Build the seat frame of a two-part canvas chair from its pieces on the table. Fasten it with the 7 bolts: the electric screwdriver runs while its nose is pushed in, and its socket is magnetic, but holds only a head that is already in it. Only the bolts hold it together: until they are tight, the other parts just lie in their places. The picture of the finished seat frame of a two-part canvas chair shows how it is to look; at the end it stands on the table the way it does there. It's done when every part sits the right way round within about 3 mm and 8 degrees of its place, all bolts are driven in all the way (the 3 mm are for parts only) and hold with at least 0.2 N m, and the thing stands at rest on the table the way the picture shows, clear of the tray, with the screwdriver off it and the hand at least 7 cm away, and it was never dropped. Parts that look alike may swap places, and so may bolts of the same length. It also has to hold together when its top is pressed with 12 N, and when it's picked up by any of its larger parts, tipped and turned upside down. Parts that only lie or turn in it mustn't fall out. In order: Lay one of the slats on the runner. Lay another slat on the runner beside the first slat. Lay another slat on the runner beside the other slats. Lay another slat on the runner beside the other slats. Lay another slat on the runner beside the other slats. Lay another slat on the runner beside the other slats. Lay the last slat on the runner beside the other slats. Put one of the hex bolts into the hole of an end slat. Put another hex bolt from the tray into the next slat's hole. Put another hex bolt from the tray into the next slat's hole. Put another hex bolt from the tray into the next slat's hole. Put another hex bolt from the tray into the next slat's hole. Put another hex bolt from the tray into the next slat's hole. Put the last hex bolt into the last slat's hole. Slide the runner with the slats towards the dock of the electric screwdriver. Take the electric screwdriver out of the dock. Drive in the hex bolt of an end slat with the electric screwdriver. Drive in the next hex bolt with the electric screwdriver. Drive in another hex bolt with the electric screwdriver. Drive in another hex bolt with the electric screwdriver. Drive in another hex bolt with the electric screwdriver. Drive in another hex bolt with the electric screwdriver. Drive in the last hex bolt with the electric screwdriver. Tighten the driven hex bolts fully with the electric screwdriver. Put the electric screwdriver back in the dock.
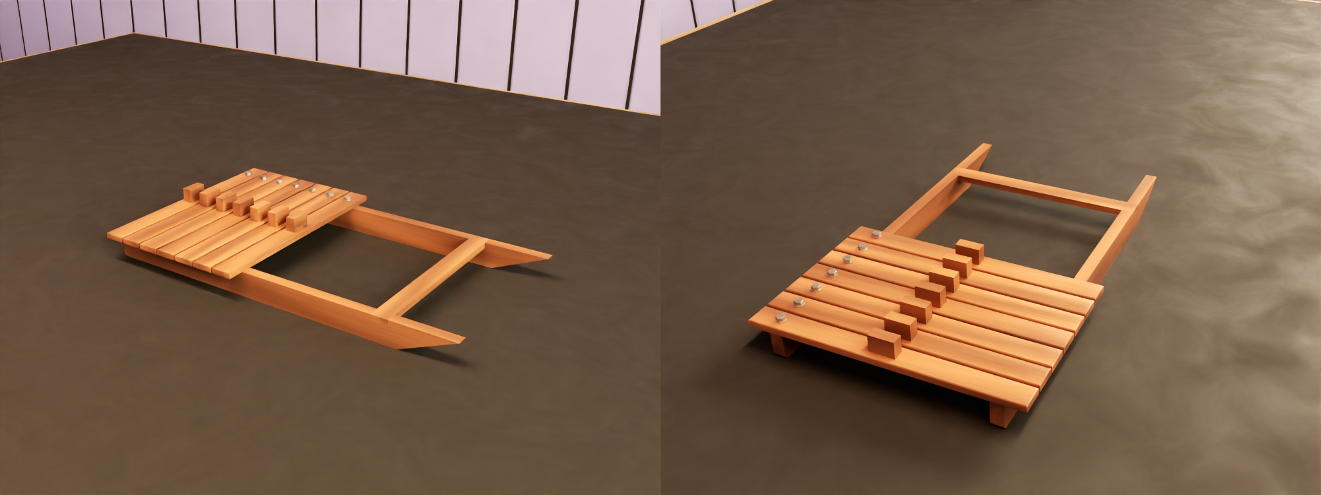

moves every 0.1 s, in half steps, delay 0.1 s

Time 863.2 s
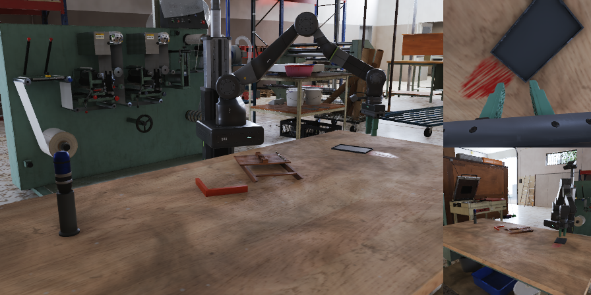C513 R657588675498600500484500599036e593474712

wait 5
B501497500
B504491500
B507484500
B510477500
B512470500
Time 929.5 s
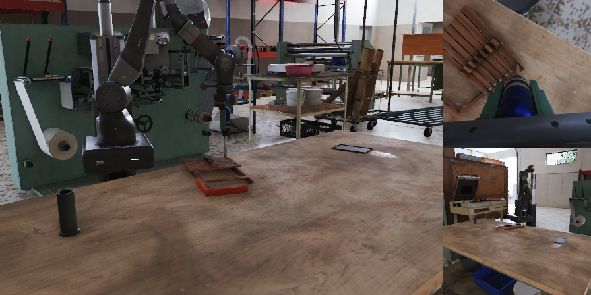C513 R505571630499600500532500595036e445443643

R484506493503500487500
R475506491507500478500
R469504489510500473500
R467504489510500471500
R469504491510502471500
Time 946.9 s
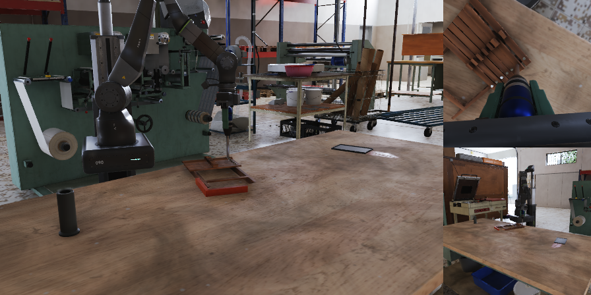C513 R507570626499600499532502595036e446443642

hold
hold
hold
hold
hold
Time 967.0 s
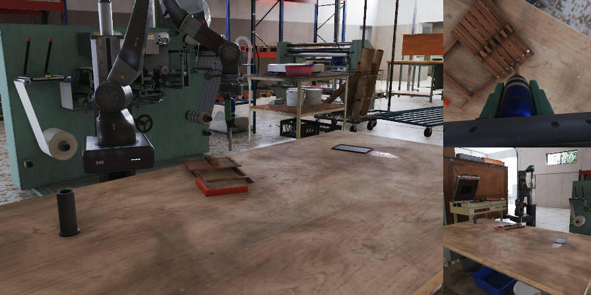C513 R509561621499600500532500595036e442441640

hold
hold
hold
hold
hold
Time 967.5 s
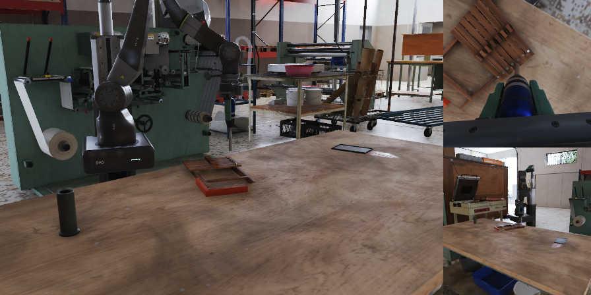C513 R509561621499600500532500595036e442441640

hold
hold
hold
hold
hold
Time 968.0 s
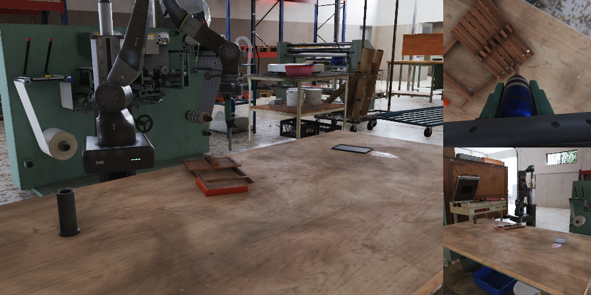C513 R509561621499600500532500595036e442441640

hold
hold
hold
hold
hold
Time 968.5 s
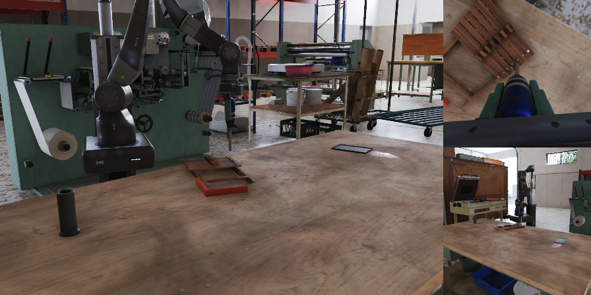C513 R509561621499600500532500595036e442441640

hold
hold
hold
hold
hold
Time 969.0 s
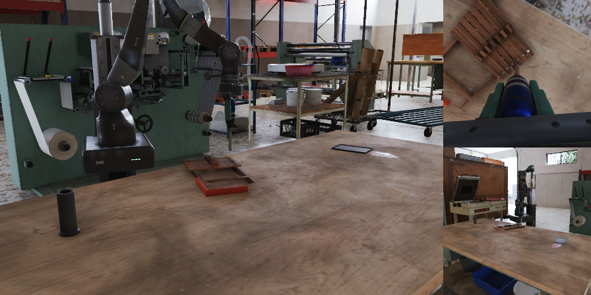C513 R509561621499600500532500595036e442441640

hold
hold
hold
hold
hold
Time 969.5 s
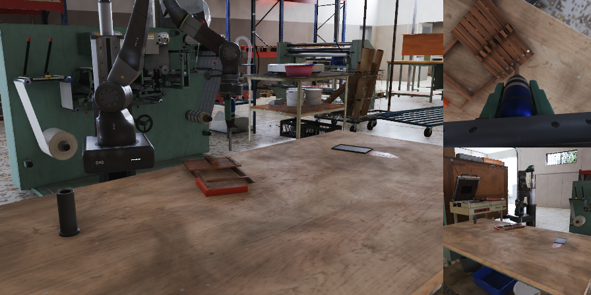C513 R509561621499600500532500595036e442441640

hold
hold
hold
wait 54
R497498503498500500500
R492506510493500497500
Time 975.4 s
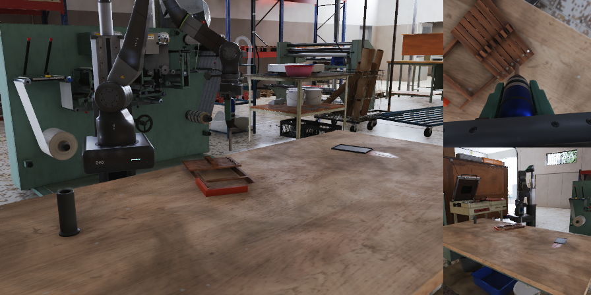C513 R509561621499600500532500595036e442441640

R488514517488500492500
R483522524483500489500
R483526526483500489500
R489522517488498494500
R497516503
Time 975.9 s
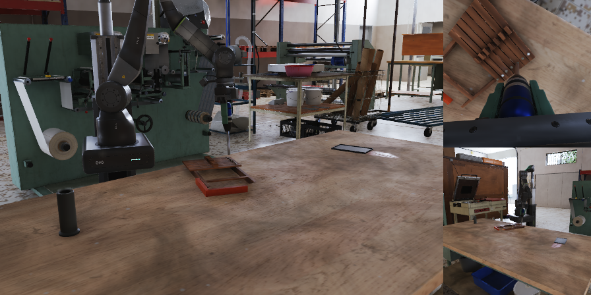C513 R506566626505599489533509594036e441441644

R497512497500500500500
R497508497
R498506498
hold
hold
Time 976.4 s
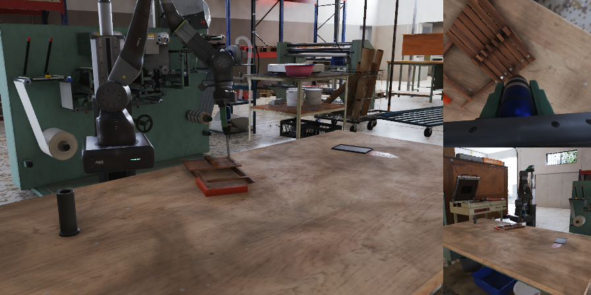C513 R506569627506599487532511594036e442441645

hold
R498502492505500503500
R501502487510500506500
R505500485514500507500
R504500483514502507500
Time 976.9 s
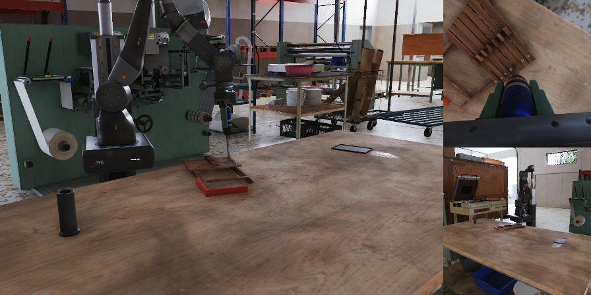C513 R507569626504599490532508594036e443442644

R505502485514500507500
R504502489512500506500
hold
hold
R498502500
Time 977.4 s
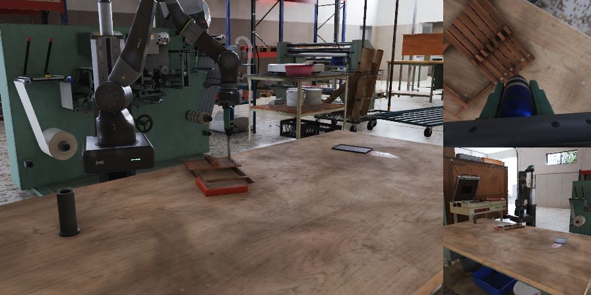C513 R508569622499600500532500595036e446443640

hold
hold
hold
hold
hold
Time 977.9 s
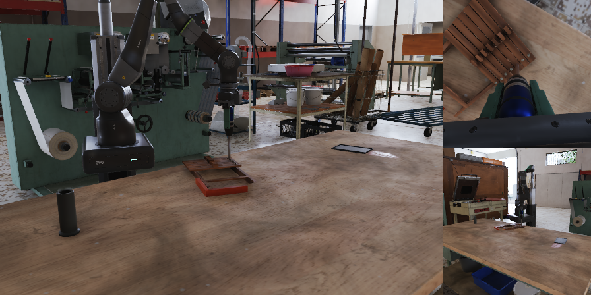C513 R508569622499600500532501595036e447443640

hold
R498504500
R498506500
R498508500
hold
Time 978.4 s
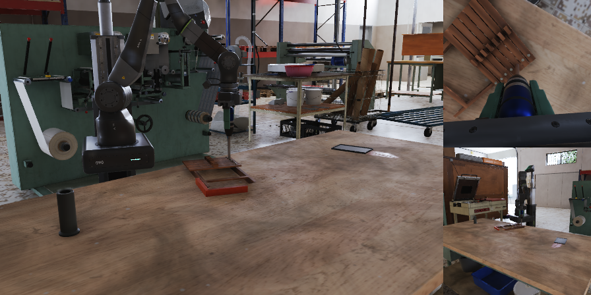C513 R508569622499600500532501595036e447443640

R498506498
R498508498
hold
hold
R498508500
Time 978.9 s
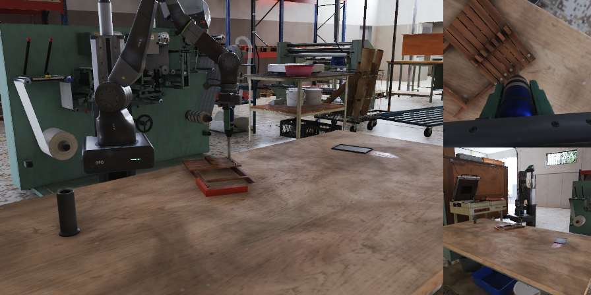C513 R508570622499600500532500595036e447444640

R498508500500500500500
R498510500
hold
hold
hold
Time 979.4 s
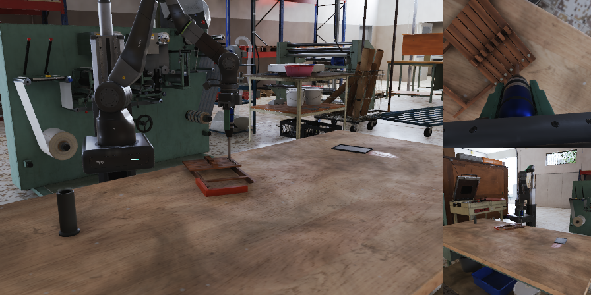C513 R508570622499600500532501595036e448444640

hold
hold
hold
R498510498
hold
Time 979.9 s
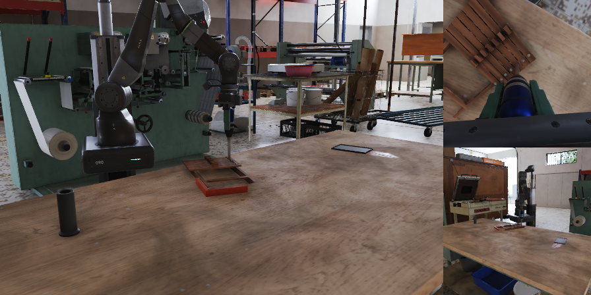C513 R508570622499600500532501595036e448444640

hold
hold
R496510501
hold
hold
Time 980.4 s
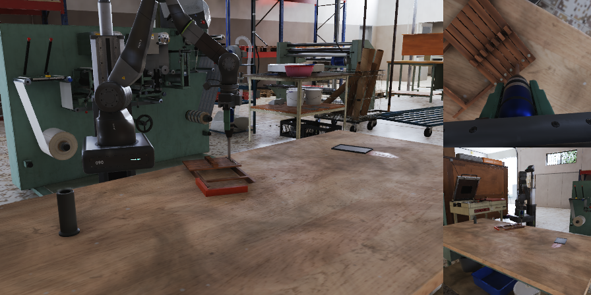C513 R508570622499600500532501595036e448444640

R498510498
hold
hold
R498512500
hold
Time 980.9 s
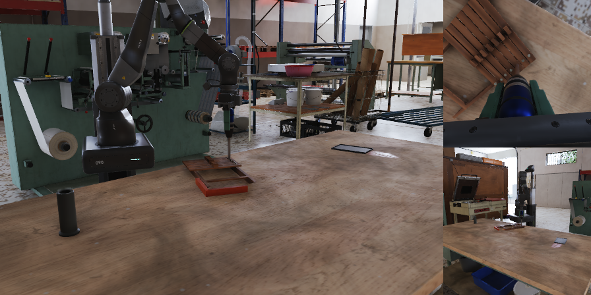C513 R508570622499600500532501595036e448444640

hold
R498510498
hold
hold
hold
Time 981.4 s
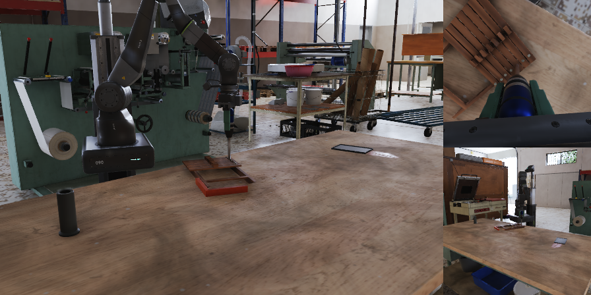C513 R508571622499600500532501595036e448444640

R496510501
hold
R498510498
R498510498
hold
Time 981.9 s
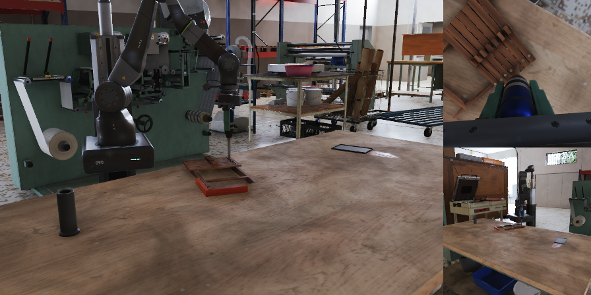C513 R508571622499600500532501595036e448444640

hold
hold
hold
hold
hold
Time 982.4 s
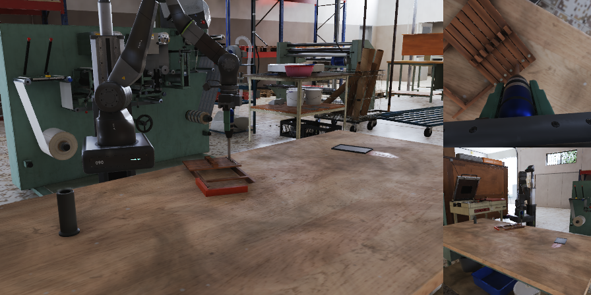C513 R508571622499600500532501595036e448444640

hold
hold
hold
hold
R491510498503500493500
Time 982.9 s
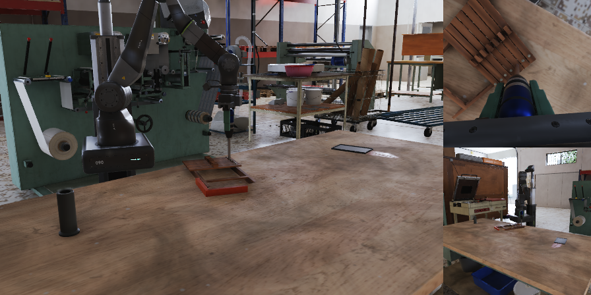C513 R508571622499600500532501595036e448444640

R483508496505500487500
R472506492507500478500
R465506492510500473500
R465506490512500471500
R467504491510500473500
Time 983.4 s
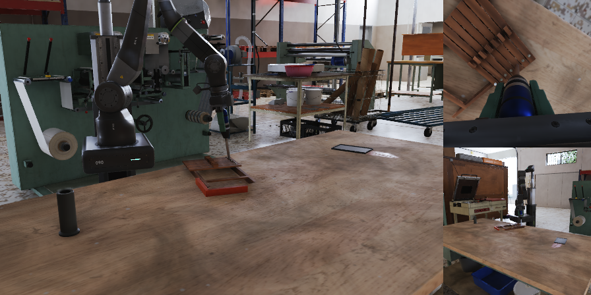C513 R504571621516599505531491595036e440440638

R469504491509500475500
R473504492507500478500
R484492493506500488500
R495476497500500500500
R512468499497500513500
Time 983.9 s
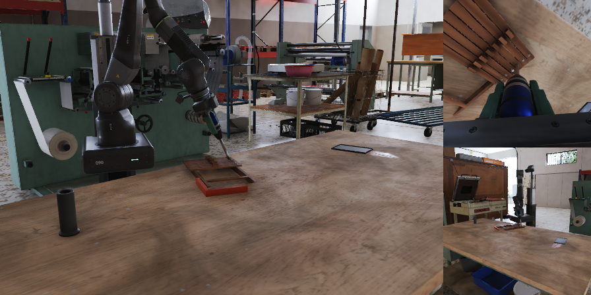C513 R497571619537592512527477593036e431438635

R527466500493500524500
R534472498490500529500
R538476495488500529500
R536482494490500529500
R534484494492500527500
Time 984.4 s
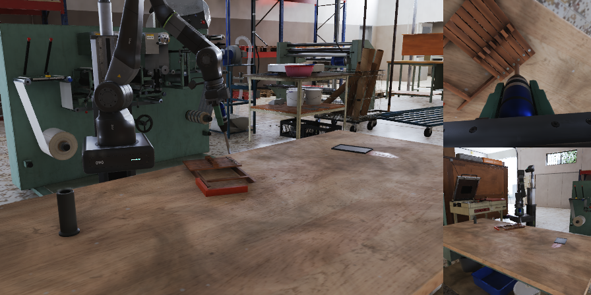C513 R504564618517598506531489594036e434438638

R524488497494500520500
R516490498495500513500
R508494500497500507500
R504498499499500504500
R500498500
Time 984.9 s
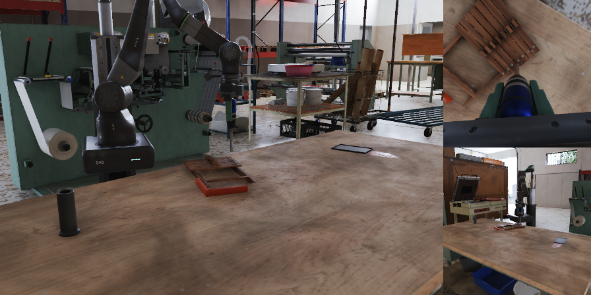C513 R510561618500600500532500595036e443442638

hold
hold
hold
hold
hold
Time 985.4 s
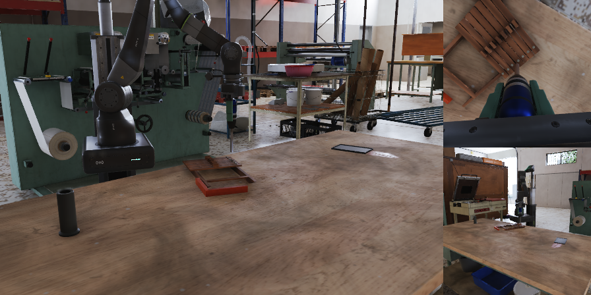C513 R511561618499600500532500595036e444442638

hold
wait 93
R497502505496500499500
R495510513491500496500
R491518523485500495500
R490524527483500496500
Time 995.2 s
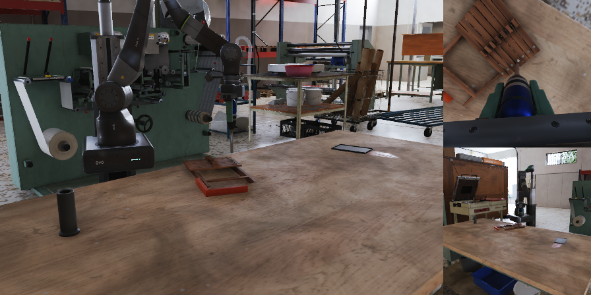C513 R510563619500600497532503595036e444442640

R492524520487500497500
R495518507
R495512497
R497510495
R498508498
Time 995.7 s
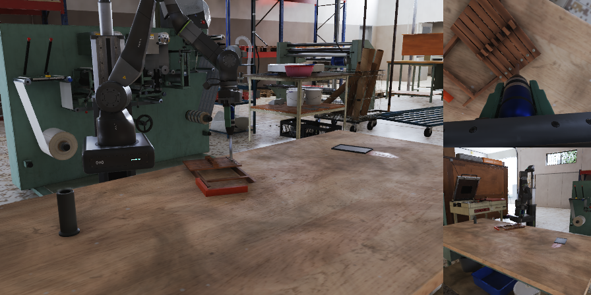C513 R509568622502599488532511594036e446443643

hold
hold
hold
R499502496504500499500
R500500492508500500500
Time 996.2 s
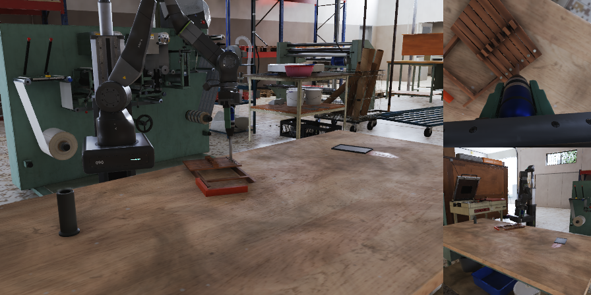C513 R509569622502599487532512594036e446443643

R501500487511500502500
R501500485513500503500
R501500485513500503500
R503502485513500501500
R502502489509500502500
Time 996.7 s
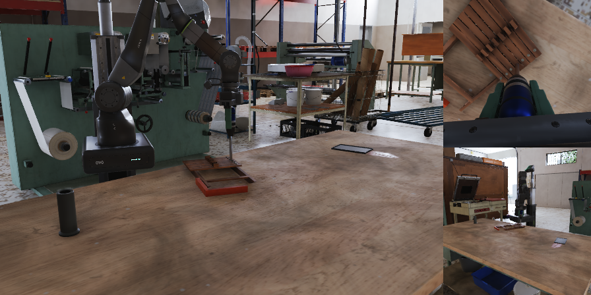C513 R510569619500600496532504595036e447444640

hold
hold
hold
hold
hold
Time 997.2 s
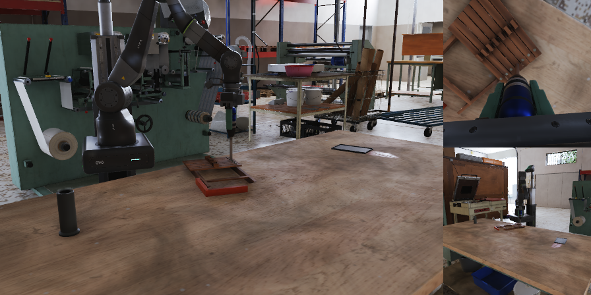C513 R510569618498600500532500595036e448444638

hold
hold
hold
R498504500
R498508500
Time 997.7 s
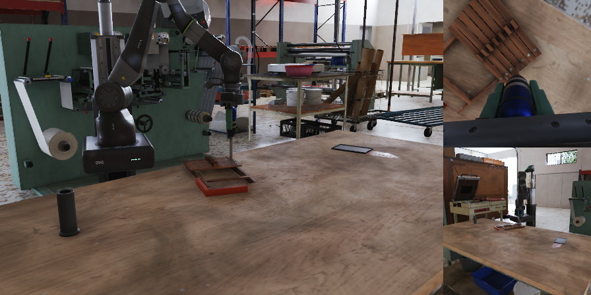C513 R510569618498600500532500595036e448444638

hold
R500506498
R498508498
hold
R498508500
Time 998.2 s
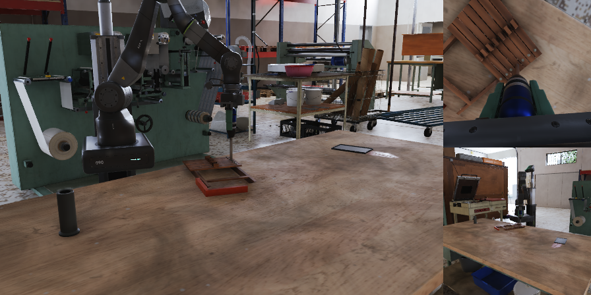C513 R510570618498600500532500595036e449445638

hold
hold
R498508498
R498510498
hold
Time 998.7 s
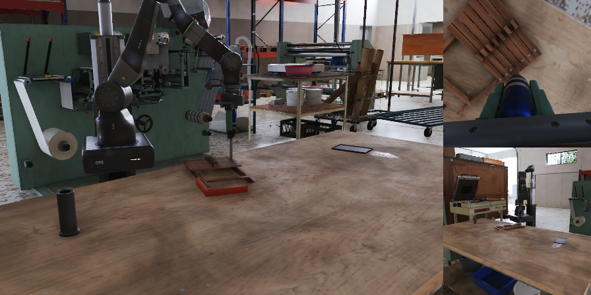C513 R510570618498600500532501595036e449445638

hold
hold
hold
hold
R498510500
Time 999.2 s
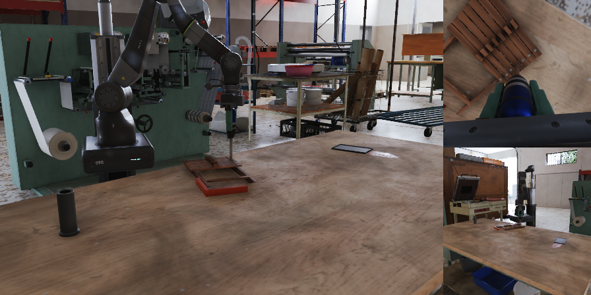C513 R510570618498600500532500595036e449445638

hold
hold
R498510498
hold
hold
